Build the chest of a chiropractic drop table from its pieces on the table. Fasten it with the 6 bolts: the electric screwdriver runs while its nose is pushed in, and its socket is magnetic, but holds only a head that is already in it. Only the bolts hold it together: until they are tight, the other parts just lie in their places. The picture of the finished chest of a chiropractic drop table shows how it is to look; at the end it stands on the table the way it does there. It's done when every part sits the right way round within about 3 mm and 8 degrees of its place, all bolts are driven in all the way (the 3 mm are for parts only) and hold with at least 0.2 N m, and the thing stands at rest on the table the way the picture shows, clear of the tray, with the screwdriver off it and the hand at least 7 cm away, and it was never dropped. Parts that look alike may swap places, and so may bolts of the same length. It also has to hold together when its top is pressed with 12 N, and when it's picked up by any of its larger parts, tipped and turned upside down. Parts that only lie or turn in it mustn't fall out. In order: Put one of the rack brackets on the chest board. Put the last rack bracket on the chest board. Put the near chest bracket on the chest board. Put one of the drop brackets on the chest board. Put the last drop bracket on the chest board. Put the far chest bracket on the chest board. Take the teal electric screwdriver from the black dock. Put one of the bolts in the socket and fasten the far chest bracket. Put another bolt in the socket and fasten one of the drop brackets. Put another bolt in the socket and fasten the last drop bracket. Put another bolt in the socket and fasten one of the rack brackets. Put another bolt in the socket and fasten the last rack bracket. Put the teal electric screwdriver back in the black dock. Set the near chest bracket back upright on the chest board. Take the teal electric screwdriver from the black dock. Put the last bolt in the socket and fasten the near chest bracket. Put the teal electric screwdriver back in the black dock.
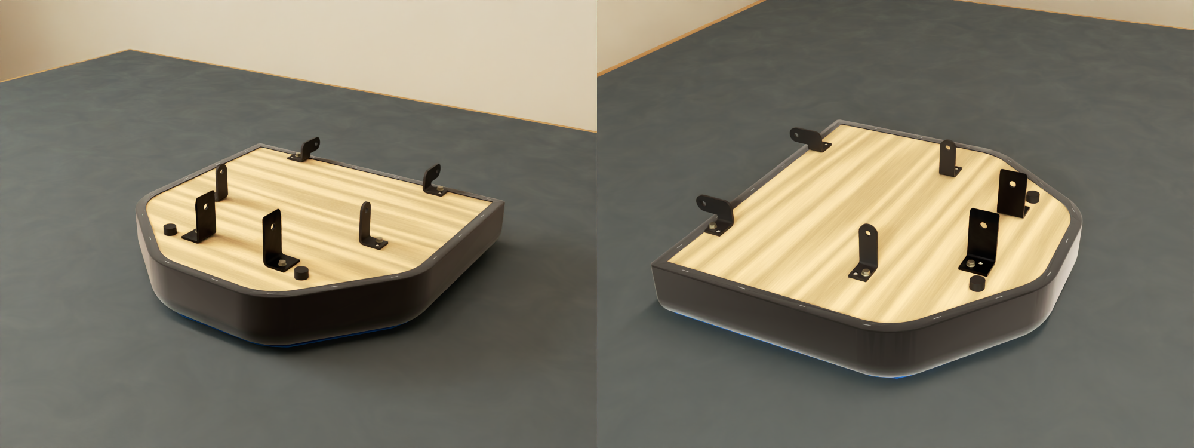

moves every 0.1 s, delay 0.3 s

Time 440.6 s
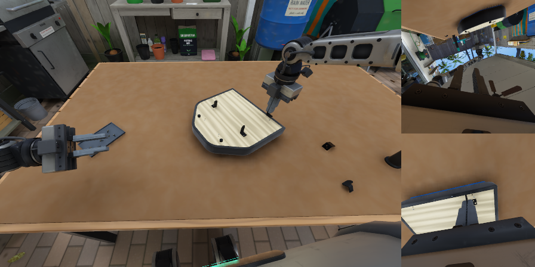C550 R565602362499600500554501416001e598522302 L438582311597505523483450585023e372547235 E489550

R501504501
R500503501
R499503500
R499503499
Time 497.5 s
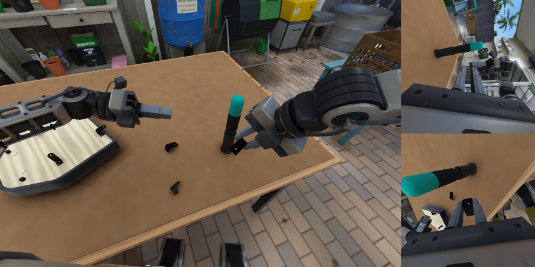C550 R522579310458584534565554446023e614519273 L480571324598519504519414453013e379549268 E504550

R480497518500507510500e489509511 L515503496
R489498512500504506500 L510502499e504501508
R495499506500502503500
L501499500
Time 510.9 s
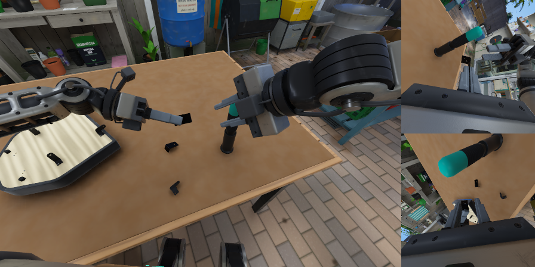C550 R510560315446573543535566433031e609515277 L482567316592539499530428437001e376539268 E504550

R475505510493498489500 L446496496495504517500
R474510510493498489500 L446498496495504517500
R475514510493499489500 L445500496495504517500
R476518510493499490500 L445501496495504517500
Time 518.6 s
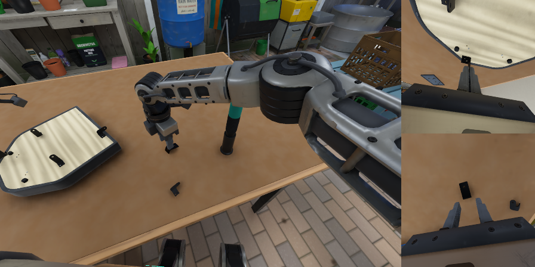C550 R470609330499600500565500424036e532534300 L351595311473590466578500437001e372534258 E504550

L503508503
L500506501
L500505501
L500504501500501500500
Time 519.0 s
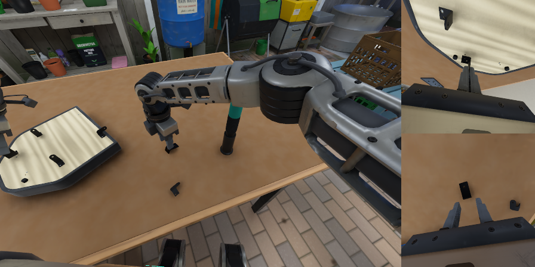C550 R470609330499600500565500424036e532534300 L353599313473590466578500437001e373535261 E504550

L500503500
L500502500
L500502500
hold
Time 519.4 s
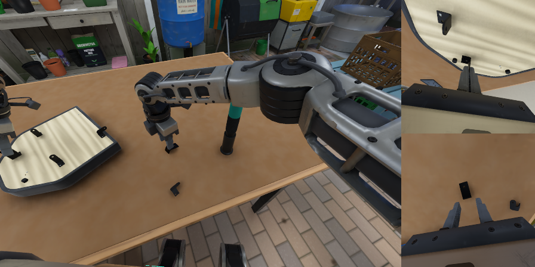C550 R470609330499600500565500424036e532534300 L353601314472590466577500436001e373536262 E504550

hold
hold
hold
hold
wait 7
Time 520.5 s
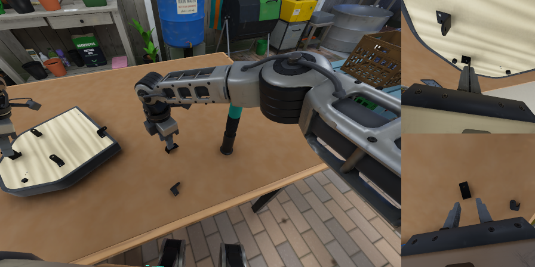C550 R470609330499600500565500424036e532534300 L353601314472590466577500437001e373536262 E504550

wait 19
L500501501500500499514
L500501501500500499507
L500500500500500500500
hold
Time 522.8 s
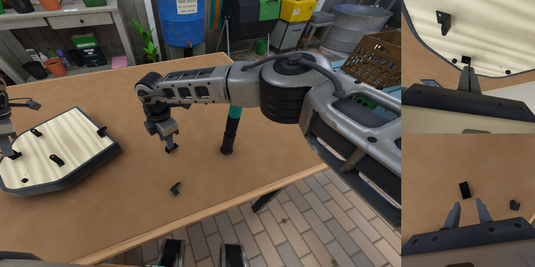C550 R470609330499600500565500424036e532534300 L353601314473590466577500437016e373536262 E504550

hold
L499503500
L499508500500500500503
L500511499
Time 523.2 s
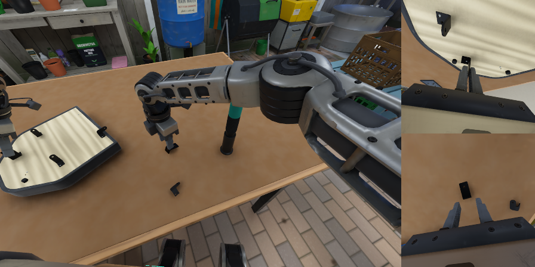C550 R470609330499600500565500424036e532534300 L353601314473590466577500437006e373536262 E504550

L501511499500500500512
L501508500
L500505500
hold
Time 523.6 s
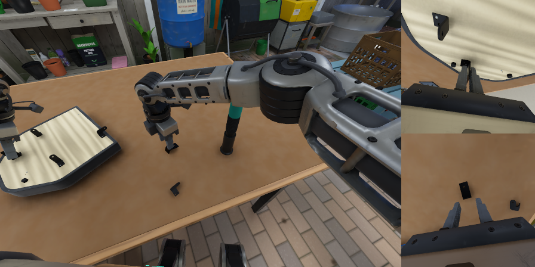C550 R470609330499600500565500424036e532534300 L353605313473590466577500437020e374537263 E504550

L500503500
hold
hold
hold
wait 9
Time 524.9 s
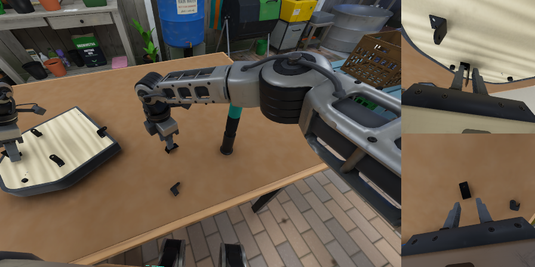C550 R469609330499600500565500424036e532534300 L353606314472590466577500437020e374537263 E504550

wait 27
R500501501
R499503501500499500500 L500501501
R499507501500498500500 L501497501
R499511501500497501500 L503492503
R500513501499497501500 L505484505
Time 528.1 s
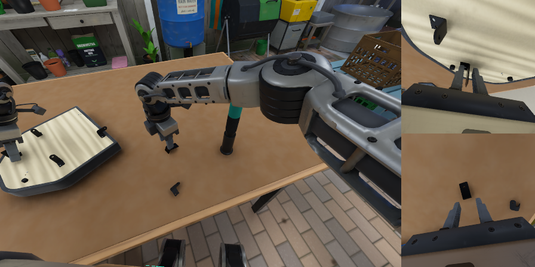C550 R469610330499600500565500424036e532535300 L353606314472590466577500437020e374537263 E504550

R500515501 L506478508
R500515501500498500500 L506474509
R500513501 L505471507
R499510500 L504471503
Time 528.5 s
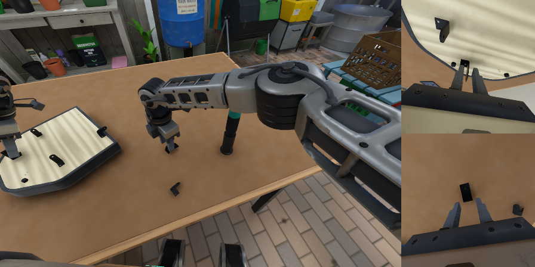C550 R469615330499600499568500427036e531539299 L355600316473590466577500436020e374536263 E504550

R498506500 L501476501
R499503500 L499485500
L499494500
hold
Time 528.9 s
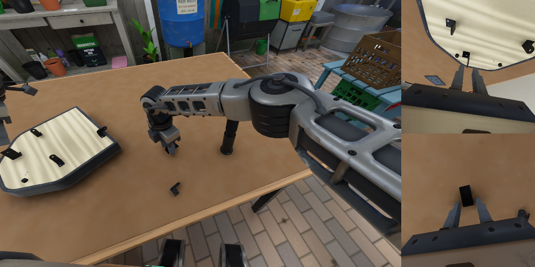C550 R469620331499600499569500428036e529541298 L357588318473590466577500436020e374534264 E504550

hold
R500500500500500500464
hold
hold
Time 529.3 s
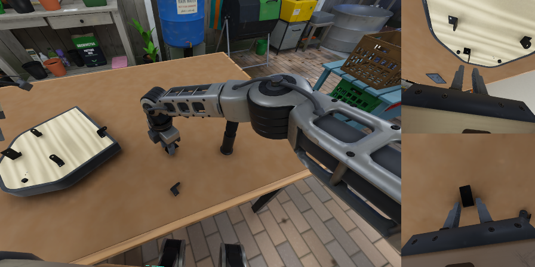C550 R469620330499600499569500428036e529542298 L356586318473590466577500437020e374534264 E504550

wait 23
R500498500 L503498500500499499500
R500495500 L508496500500499498500
R500489500500499501500 L517493501499498496500
R501483499501497502500 L529490501499496492500
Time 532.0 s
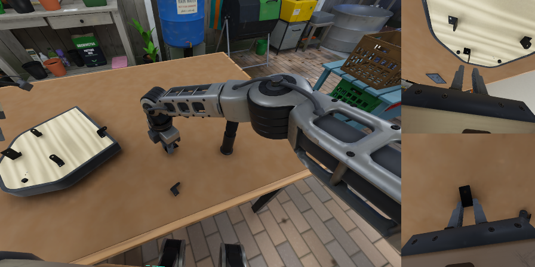C550 R469620330499600499569500428023e529541298 L356586318473590466577499437020e374534264 E504550

R502478498502493504500 L539487501499494489497
R502475496503488506500 L545485500498493488507e502492507
R503474495505483508500 L548484501498492487497e503486507
R504477493508479510500e536484507 L551484501498492486500
